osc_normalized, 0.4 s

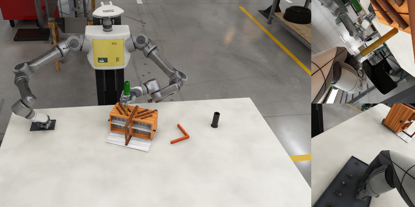R 532 -436 6, -20 -8 -98, -3 100 -8, 0, tips 19 45 123, 19 57 124, 7 47 75, -11 45 67. L 710 64 284, 89 -45 -5, 45 89 5, 0, tips 23 -64 115, 22 -42 72, 6 -40 72, -10 -37 66. Base. Camera 2077 -5 1333, -78 15 -60, 15 99 5

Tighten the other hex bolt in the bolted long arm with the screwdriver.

[0.000, 0.000, 0.000, 0.000, 0.000, 0.000, 1.00, 0.000, 0.000, 0.000, 0.000, 0.000, 0.000, 0.000, 0.000, 0.000, 0.000, 0.000, 0.000, -0.237, -0.084, 0.037, 0.000, 0.000, 0.000, 1.00, 0.000, 0.000, 0.000, -0.007, -0.003, -0.005, -0.006, 0.003, -0.001, 0.000, 0.000, 0.000, 0.000, 0.000, 0.000]
